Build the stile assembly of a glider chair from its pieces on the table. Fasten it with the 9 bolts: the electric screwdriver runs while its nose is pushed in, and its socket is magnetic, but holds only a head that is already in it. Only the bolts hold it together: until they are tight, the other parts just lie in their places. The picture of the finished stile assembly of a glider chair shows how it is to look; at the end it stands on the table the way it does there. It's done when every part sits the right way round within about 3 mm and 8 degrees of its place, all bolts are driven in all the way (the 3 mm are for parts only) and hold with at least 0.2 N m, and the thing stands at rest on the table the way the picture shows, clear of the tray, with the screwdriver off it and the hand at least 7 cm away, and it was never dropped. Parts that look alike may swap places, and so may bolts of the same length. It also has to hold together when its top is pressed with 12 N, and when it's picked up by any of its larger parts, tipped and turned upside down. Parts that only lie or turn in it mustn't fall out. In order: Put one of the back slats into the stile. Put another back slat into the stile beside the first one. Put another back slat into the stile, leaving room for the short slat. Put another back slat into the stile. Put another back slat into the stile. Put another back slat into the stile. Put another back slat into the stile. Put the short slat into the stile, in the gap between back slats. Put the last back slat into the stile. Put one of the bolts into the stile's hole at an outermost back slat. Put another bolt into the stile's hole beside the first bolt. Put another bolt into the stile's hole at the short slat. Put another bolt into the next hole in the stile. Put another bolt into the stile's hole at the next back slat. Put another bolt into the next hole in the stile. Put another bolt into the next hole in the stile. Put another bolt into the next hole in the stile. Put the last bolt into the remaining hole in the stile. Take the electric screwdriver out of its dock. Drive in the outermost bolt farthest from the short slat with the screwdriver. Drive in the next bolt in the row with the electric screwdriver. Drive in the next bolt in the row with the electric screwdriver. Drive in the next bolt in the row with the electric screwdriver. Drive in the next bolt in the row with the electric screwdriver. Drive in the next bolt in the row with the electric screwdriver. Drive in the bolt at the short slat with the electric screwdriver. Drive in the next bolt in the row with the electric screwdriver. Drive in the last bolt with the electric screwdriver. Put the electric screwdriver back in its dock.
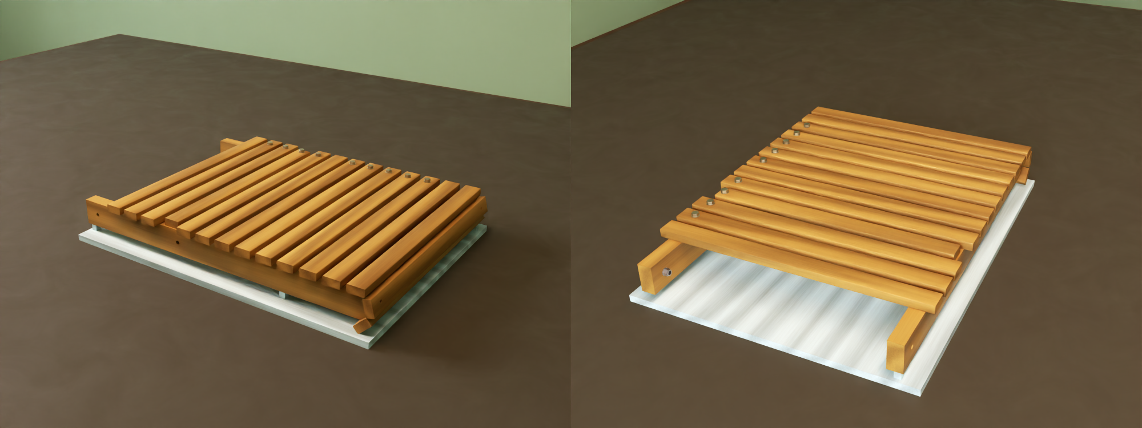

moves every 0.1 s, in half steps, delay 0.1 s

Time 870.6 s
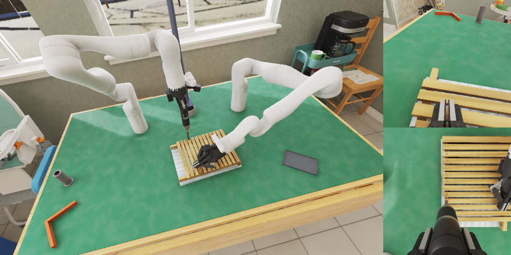C546 R482638404506600501529499404036e405551373 L492685361417549475464485592003e626607396

R485490494e482504497
R481496493
R483500493
R488504497
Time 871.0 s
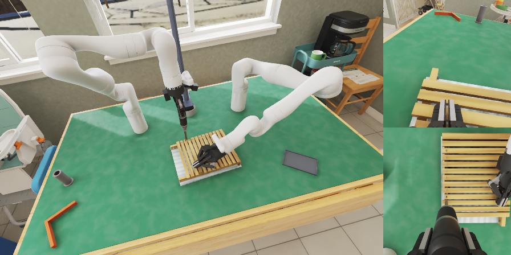C546 R479636402506600501529499404036e402551373 L492685361417549475464485592003e626607396

R492506498
R496506499
R500506500
R502506501
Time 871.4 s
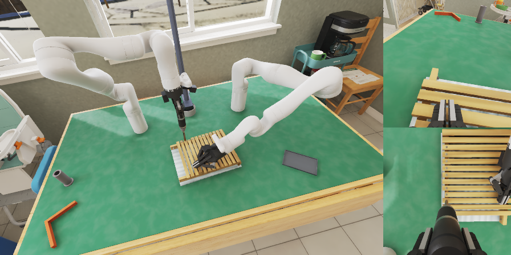C546 R478638402506600501529499404036e400551373 L492685361417549475464485592003e626607396

R500508500
R498508499
R498508499
R498508499
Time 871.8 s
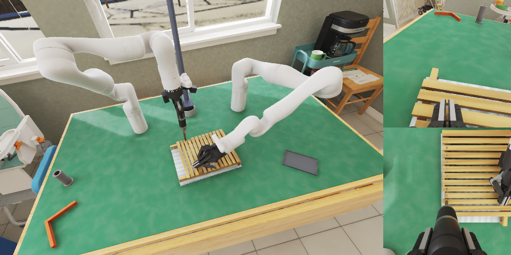C546 R478638402507600501529499404036e400551372 L492685361417549475464485592003e626607396

R498508501
hold
R498508499
hold
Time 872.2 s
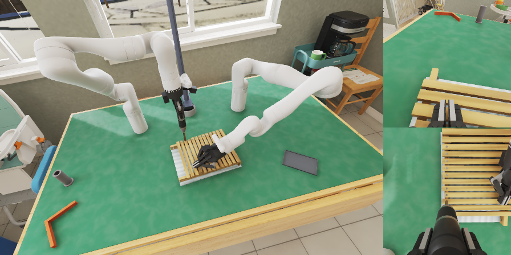C546 R478639402506600501529499404036e401551373 L492685361417549475463485592003e626607396

hold
R498508499 L503502503
L503498503
L496492499
